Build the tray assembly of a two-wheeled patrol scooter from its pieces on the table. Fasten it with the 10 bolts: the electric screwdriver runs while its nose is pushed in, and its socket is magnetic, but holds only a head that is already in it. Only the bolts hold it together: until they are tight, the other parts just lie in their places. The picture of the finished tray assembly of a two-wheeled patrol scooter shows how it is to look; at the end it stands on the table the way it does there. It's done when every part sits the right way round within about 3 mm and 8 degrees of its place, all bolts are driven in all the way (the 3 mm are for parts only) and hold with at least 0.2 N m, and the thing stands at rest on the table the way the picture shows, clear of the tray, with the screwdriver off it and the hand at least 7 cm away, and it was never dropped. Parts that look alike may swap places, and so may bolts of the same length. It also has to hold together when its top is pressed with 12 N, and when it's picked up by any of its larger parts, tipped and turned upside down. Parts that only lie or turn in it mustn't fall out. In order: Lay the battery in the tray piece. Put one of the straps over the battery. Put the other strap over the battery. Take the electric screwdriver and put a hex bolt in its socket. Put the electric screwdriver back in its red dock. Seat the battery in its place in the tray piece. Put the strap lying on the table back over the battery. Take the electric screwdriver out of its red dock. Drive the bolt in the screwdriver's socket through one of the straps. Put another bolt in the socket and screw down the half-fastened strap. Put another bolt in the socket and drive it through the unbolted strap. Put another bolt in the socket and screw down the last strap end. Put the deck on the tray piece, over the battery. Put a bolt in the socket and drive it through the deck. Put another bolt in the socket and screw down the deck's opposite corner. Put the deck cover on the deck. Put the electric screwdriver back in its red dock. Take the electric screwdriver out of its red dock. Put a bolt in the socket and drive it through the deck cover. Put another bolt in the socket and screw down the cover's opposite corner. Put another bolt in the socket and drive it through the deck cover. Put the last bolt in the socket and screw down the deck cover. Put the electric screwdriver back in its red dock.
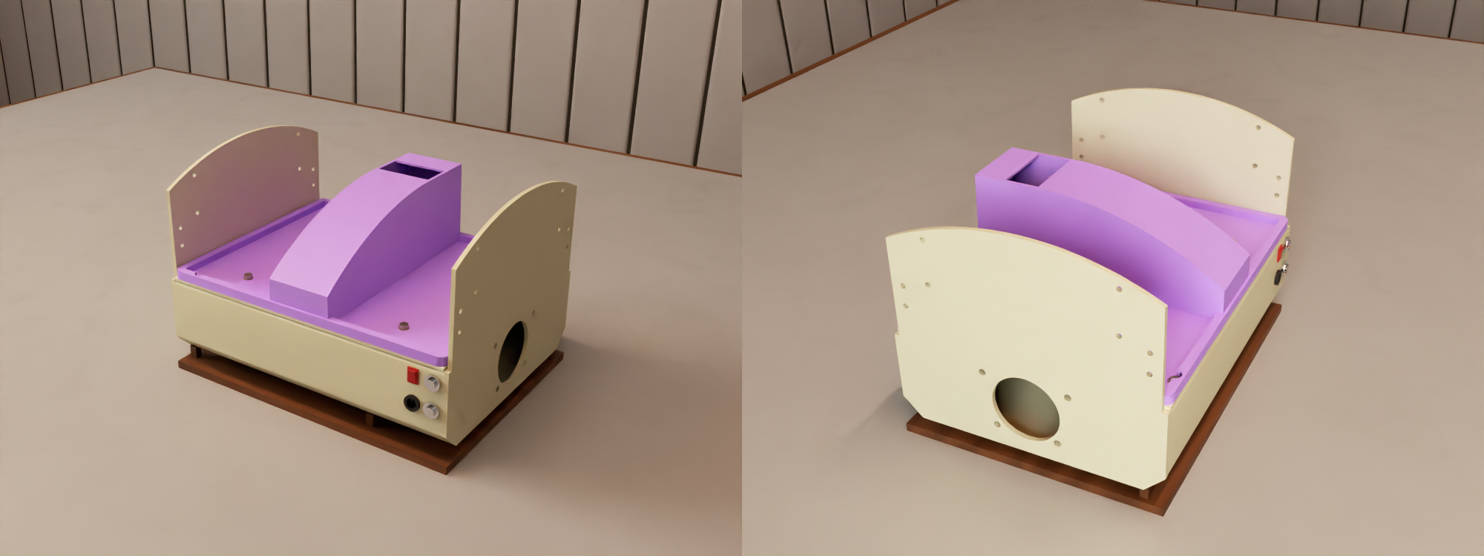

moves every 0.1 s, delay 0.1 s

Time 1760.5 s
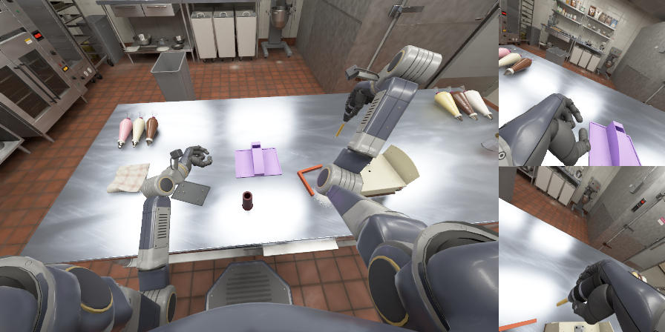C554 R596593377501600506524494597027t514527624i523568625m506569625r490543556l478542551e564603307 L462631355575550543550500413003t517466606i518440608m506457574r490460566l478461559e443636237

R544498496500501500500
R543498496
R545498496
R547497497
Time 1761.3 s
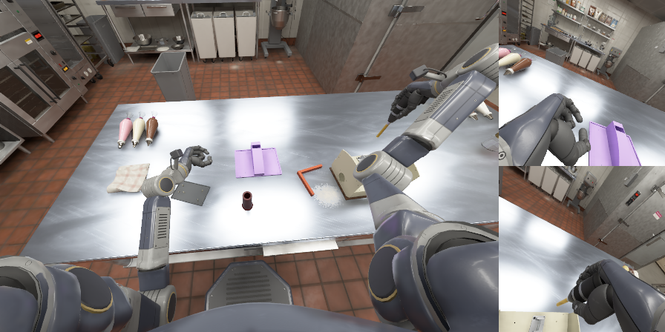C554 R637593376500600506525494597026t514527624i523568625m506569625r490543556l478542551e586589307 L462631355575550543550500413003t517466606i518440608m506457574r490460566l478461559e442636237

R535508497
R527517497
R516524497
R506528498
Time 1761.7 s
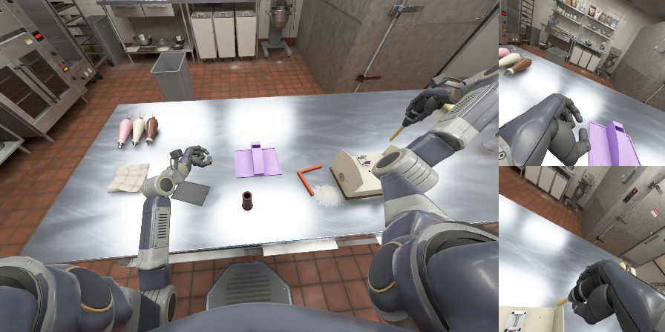C554 R650601375501600506525494597026t514527624i523568625m506569625r490543556l478542551e592587304 L462630355575550543550500413003t517466606i518440608m506457574r490460566l478461559e442636237

R500531499
R498527499
R498520499
R499511499
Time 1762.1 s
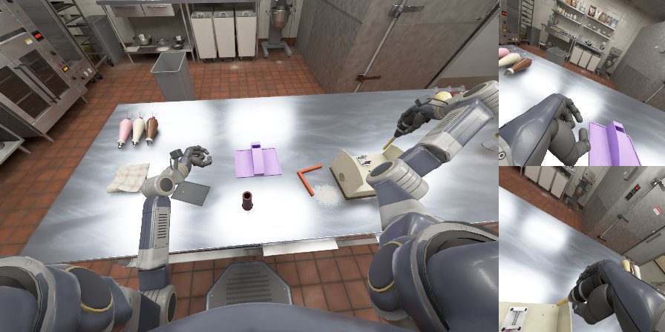C554 R650614375501600506525494597026t514527624i523568625m506569625r490543556l478542551e591594301 L462631355575550543550500413003t517466606i518440608m506457574r490460566l478461559e442636237

hold
hold
hold
hold
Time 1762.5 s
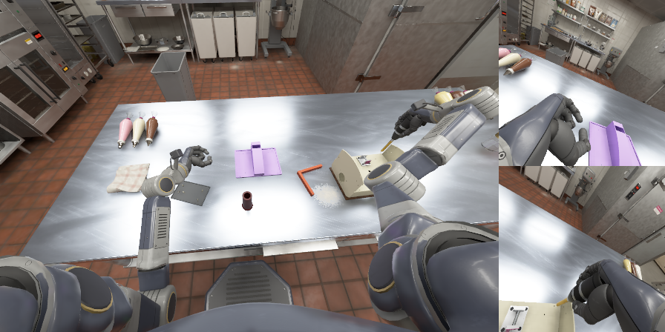C554 R650615375501600506525494597026t514527624i523568625m506569625r490543556l478542551e590594301 L462631355575550543550500413003t517466606i518440608m506457574r490460566l478461559e442636237

hold
hold
hold
hold
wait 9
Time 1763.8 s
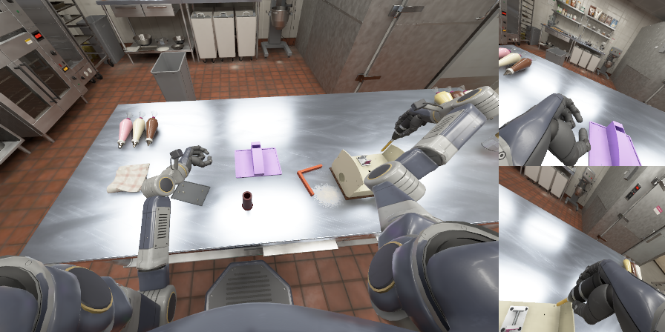C554 R650615375501600506525494597026t514527624i523568625m506569625r490543556l478542551e590594301 L462631355575550543550500413003t517466606i518440608m506457574r490460566l478461559e442636237

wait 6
Rm500485494
hold
Rt503530489
hold
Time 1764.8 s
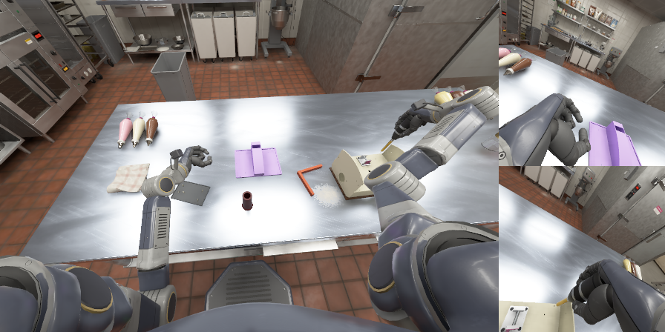C554 R650615375501600506525494597026t514527624i523568625m507569625r490543556l478542551e590594301 L462631355575550543550500413003t517466606i518440608m506457574r490460566l478461559e442636237

hold
hold
hold
hold
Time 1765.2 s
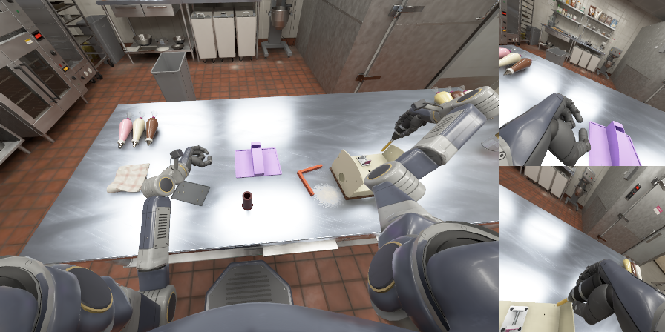C554 R650615375501600506525494597026t513527624i523568625m507569625r490543556l478542551e590594301 L462631355575550543550500413003t517466606i518440608m506457574r490460566l478461559e442636237

Rt504530488
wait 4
Rt505530488
hold
hold
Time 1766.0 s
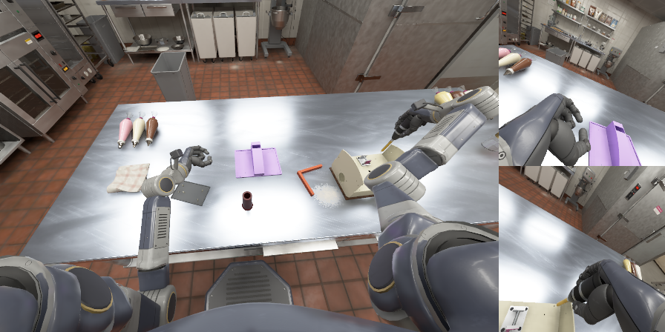C554 R650615375501600506525494597026t514527624i523568625m507569625r490543556l478542551e590594301 L462631355575550543550500413003t517466606i518440608m506457574r490460566l478461559e442636237

R499503498
R500510498
R500511499
R498505499
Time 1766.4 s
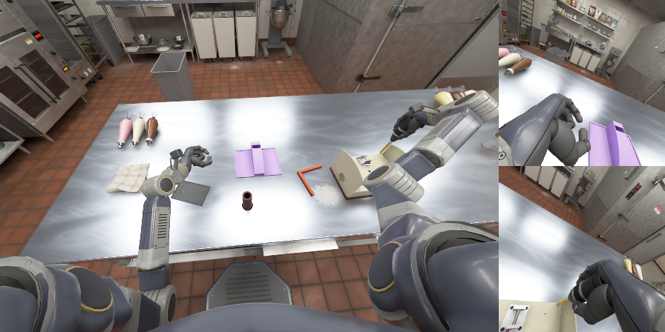C554 R651619375501600506525494597026t514527624i523568625m507569625r490543556l478542551e590596301 L462631355575550543550500413003t517466606i518440608m506457574r490460566l478461559e442636237

R498501499
R498500498500500500500
R499501498
Rt504530489i498485496
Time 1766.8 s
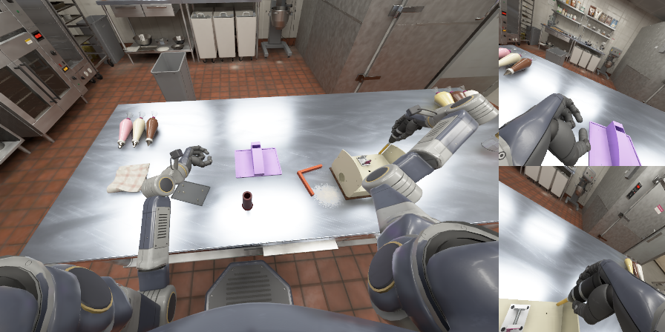C554 R651620375501600506525493597026t514527624i523568625m507569625r490543556l478542551e590596301 L462631355575550543550500413003t517466606i518440608m506457574r490460566l478461559e443636237

hold
hold
Ri498485495
hold
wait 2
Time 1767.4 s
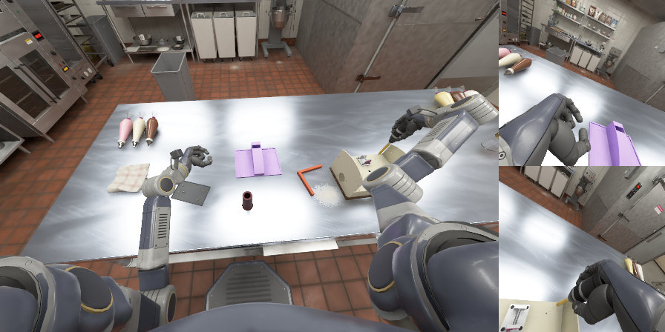C554 R651620375501600506525494597026t514527624i524568625m507569625r490543556l478542551e590596301 L462631355575550543550500413003t517466606i518440608m506457574r490460566l478461559e443636237

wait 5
Rt505530488
hold
hold
hold
hold
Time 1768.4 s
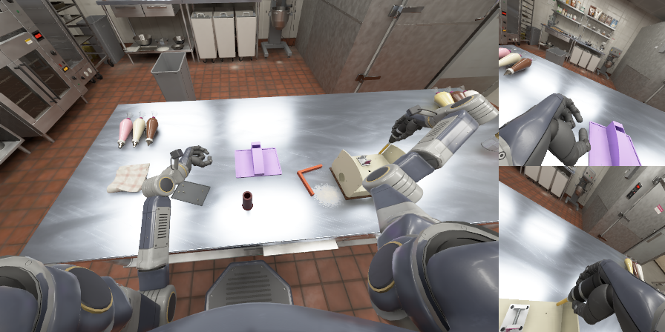C554 R651620375501600506525494597026t515527624i524568625m507569625r490543556l478542551e590596301 L462631355575550543550500413003t517466606i518440608m506457574r490460566l478461559e443636237

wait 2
R498499498
R499496498
R499494499
R499494500
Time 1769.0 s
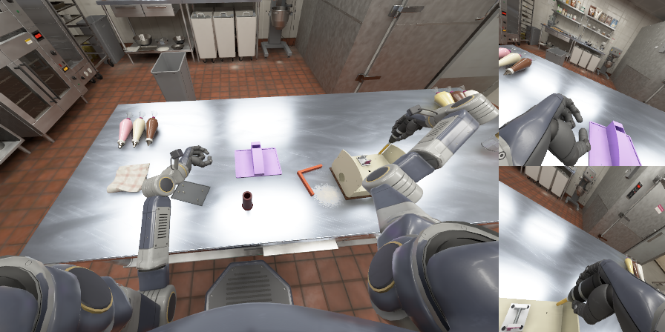C554 R651619375501600506525494597026t515527624i524568625m507569625r490543556l478542551e590596300 L462631355575550543550500413003t517466606i518440608m506457574r490460566l478461559e442636237

R498496500
R498498499
R499500499
R499500499
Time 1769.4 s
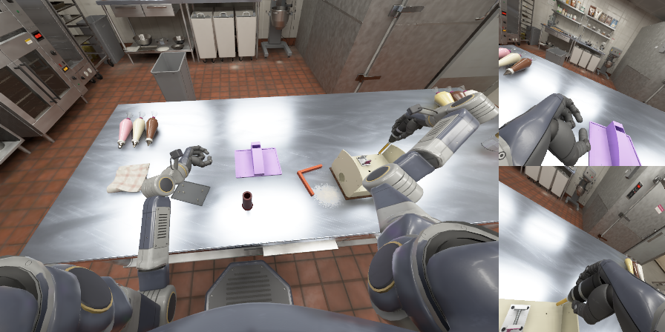C554 R650620375501600506525494597026t515527624i524568625m507569625r490543556l478542551e590596301 L462630355575550543550500413003t517466606i518440608m506457574r490460566l478461559e442636237

R499500499
hold
R499499499
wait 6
Rt503530489
hold
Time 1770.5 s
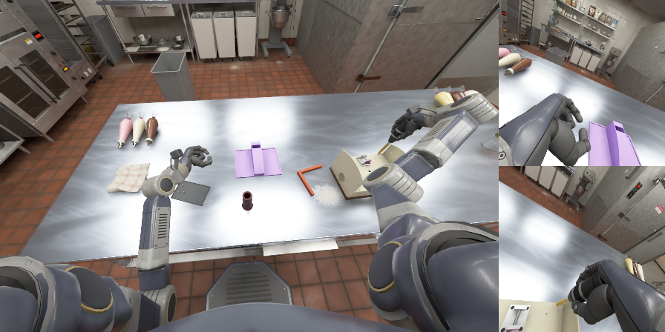C554 R651620376501600506525494597026t515527624i524568625m507569625r490543556l478542551e590596301 L462631355575550543550500413003t517466606i518440608m506457574r490460566l478461559e442636237

hold
hold
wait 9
R500500498
R502500498
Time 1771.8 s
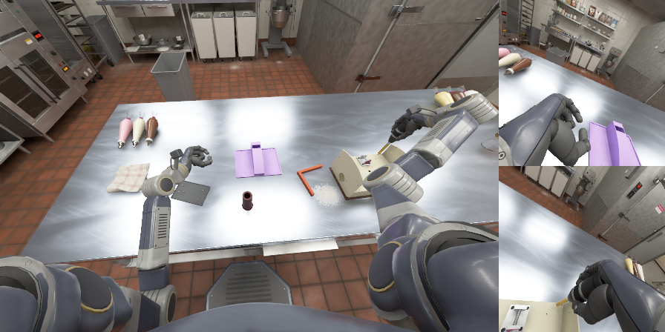C554 R651620376501600506525494597026t514527624i524568625m507569625r490543556l478542551e590596301 L462631355575550543550500413003t517466606i518440608m506457574r490460566l478461559e442636237

R503500498
R502500498
R501499498
hold
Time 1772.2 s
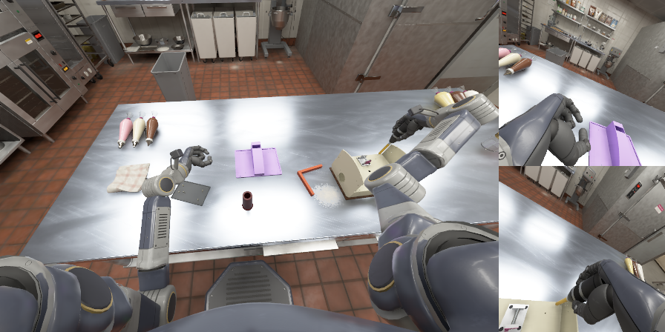C554 R652621375500600506525494597026t514527624i524568625m507569625r490543556l478542551e591595300 L462631355575550543550500413003t517466606i518440608m506457574r490460566l478461559e442636237

hold
hold
R499497499
R498499499
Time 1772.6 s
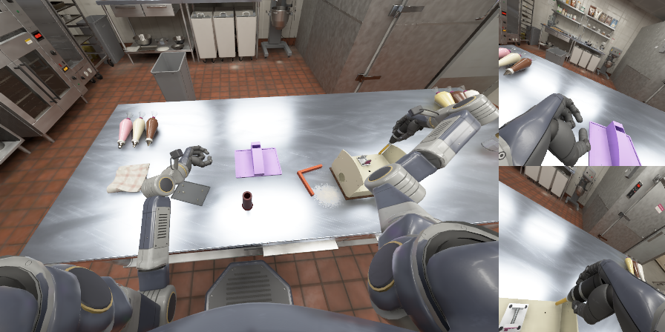C554 R652620375500600506525494597026t515527624i524568625m507569625r490543556l478542551e591595300 L462630355575550543550500413003t517466606i518440608m506457574r490460566l478461559e442636237

R497499499
R497499499
R497498499
R497497499
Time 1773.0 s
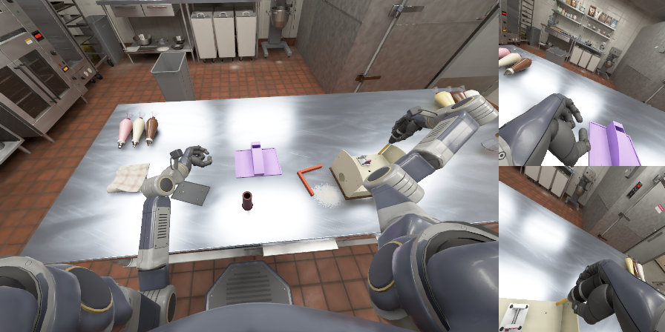C554 R651621375501600506525494597026t514527624i524568625m507569625r490543556l478542551e590596300 L462631355575550543550500413003t517466606i518440608m506457574r490460566l478461559e442636237

hold
hold
hold
Rt504530488
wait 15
Rt505530489
R499498499
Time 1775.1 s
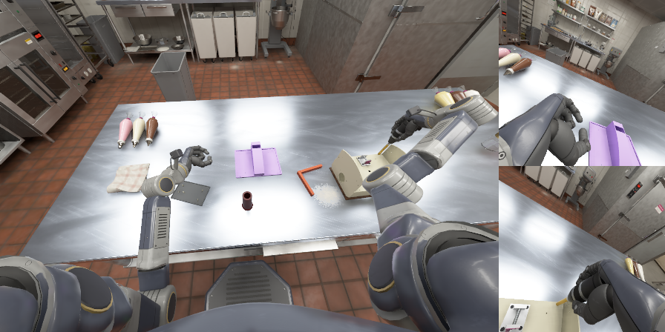C554 R651621375501600506525494597026t514527624i524568625m507569625r490543556l478542551e590596300 L462631355575550543550500413003t517466606i518440608m506457574r490460566l478461559e442636237

R499501499
R499505498501500501500
R499507498
R499509499t504530488
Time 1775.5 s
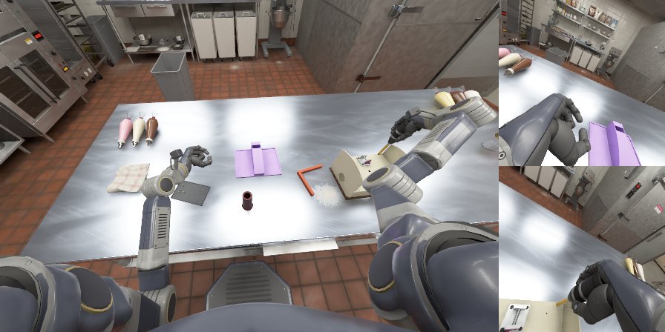C554 R651622375500600507525493596026t515527624i524568625m507569625r490543556l478542551e591597300 L462630355575550543550500413003t517466606i518440608m506457574r490460566l478461559e443636237

R498509499
R498509499
hold
R498508499i498486496
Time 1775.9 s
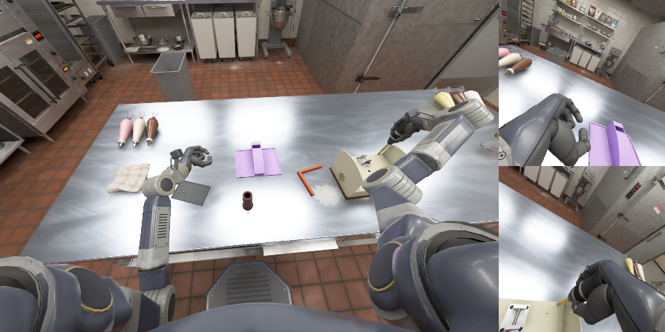C554 R651623376501600508525493596026t515527624i524568625m507569625r490543556l478542551e591597300 L462631355575550543550500413003t517466606i518440608m506457574r490460566l478461559e443636238

R498509499
hold
R498509499
R499510499t504530489
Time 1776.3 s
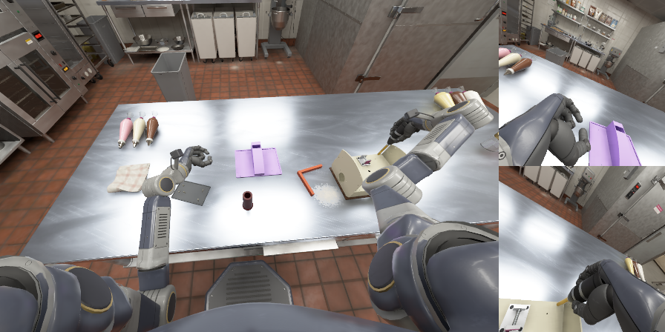C554 R651623376501600508526492596026t515527624i524568625m507569624r490543556l478542551e591597301 L462631355575550543550500413003t517466606i518440608m506457574r490460566l478461559e443636238

hold
hold
Ri497486496
R498510499
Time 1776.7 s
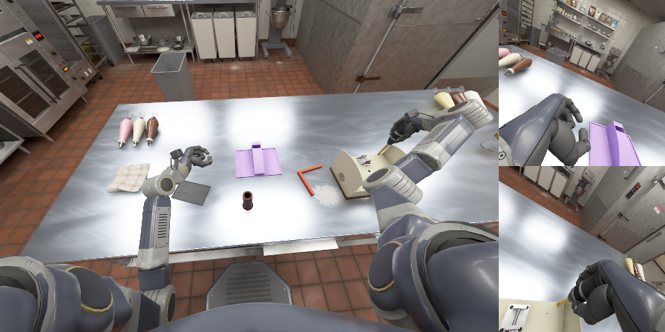C554 R652623376501600508526493596026t515527624i524568625m507569624r490543556l478542551e591597301 L462631355575550543550500413003t517466606i518440608m506457574r490460566l478461559e443636238

hold
hold
hold
R499510498
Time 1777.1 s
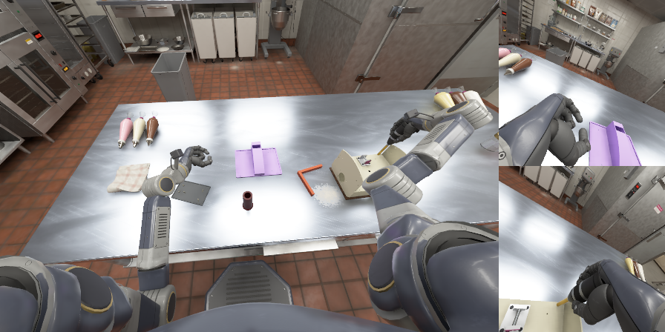C554 R652623376501600508525493596026t515527624i523568625m507569624r490543556l478542551e591597301 L462631355575550543550500413003t517466606i518440608m506457574r490460566l478461559e443636238

hold
R498510498
Rt503530489
R498510499
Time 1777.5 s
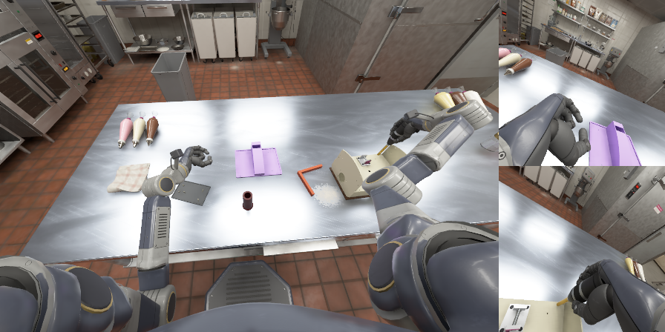C554 R651623376501600508526492596026t515527624i523568625m507569624r490543556l478542551e591597300 L462631355575550543550500413003t517466606i518440608m506457574r490460566l478461559e443636238

R499511499
hold
Rt504530489
hold
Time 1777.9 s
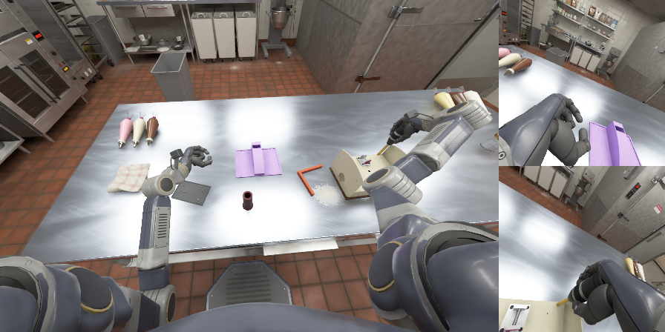C554 R652623376500600508525492596026t514527624i523568625m507569624r490543556l478542551e591597301 L462631355575550543550500413003t517466606i518440608m506457574r490460566l478461559e443636238

hold
hold
hold
R500511497t512530489i498488496m498484494
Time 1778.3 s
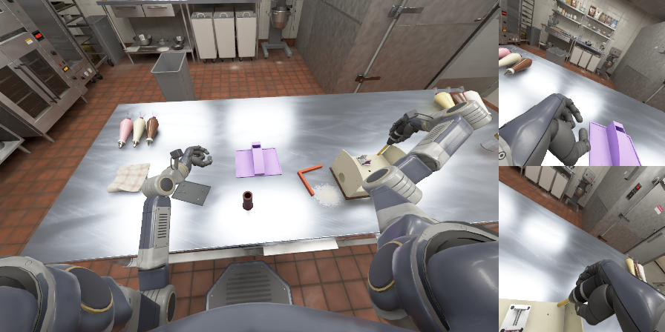C554 R651623376500600508525492597026t509527623i524567625m508570625r490543556l478542551e591597300 L462631355575550543550500413003t517466606i518440608m506457574r490460566l478461559e443636238

hold
hold
Ri498486496
hold
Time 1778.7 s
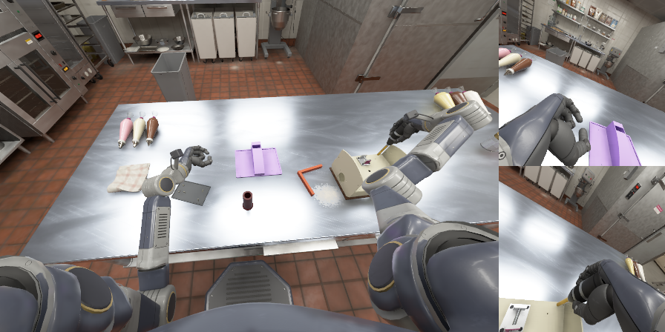C554 R652623376500600508525492596026t514527623i524568625m506569624r490543556l478542551e591597300 L462631355575550543550500413003t517466606i518440608m506457574r490460566l478461559e443636238

hold
hold
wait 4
Re506507490
hold
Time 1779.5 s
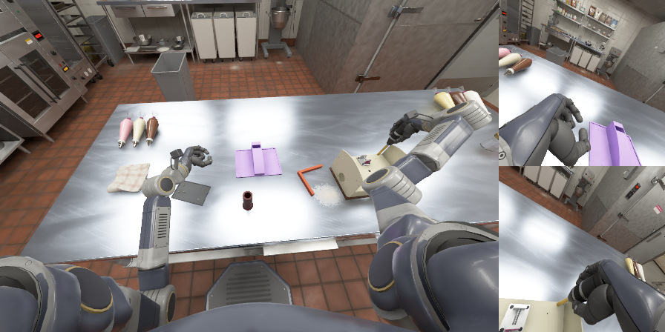C554 R652623376501600508525492596026t514527624i524568625m506569624r490543556l478542551e592598299 L462631355575550543550500413003t517466606i518440608m506457574r490460566l478461559e443636238

R499511498
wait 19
Rt505530489
hold
hold
hold
hold
hold
hold
hold
hold
hold
hold
hold
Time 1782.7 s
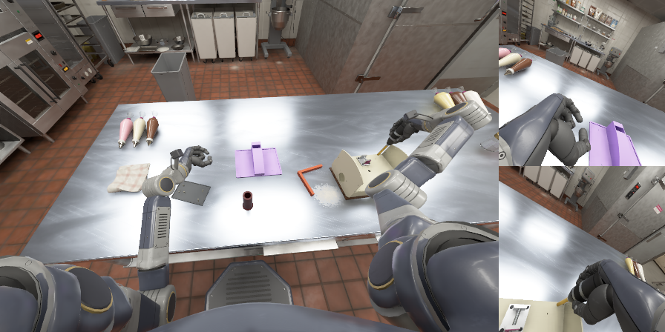C554 R652623376501600508525492596026t514527624i524568625m506569624r490543556l478542551e593598298 L462631355575550543550500413003t517466606i518440608m506457574r490460566l478461559e443636238

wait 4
L499501499500501501500
R498509498m500486495 L493505498497506506500
R498505498 L487510496494511512500e477497513
R498499499 L481514493493517518500
R498492499 L476517490493521522500
